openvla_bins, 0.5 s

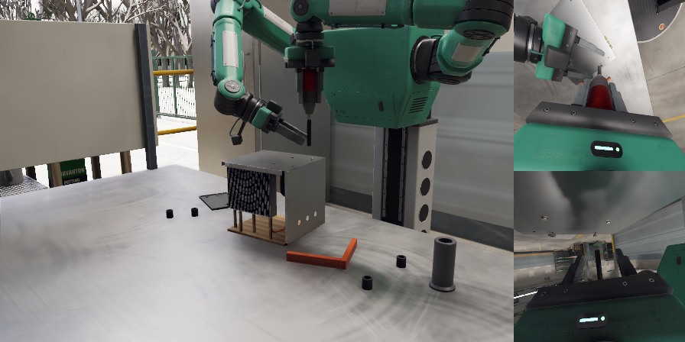R 110 -82 1151, 86 50 -6, 18 -20 96, 60. L 127 -176 1118, 2 97 23, 99 -5 10, 34. Camera 438, -3 -97 -24

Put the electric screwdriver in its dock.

128 128 128 128 128 128 139 168 149 78 127 165 137 56
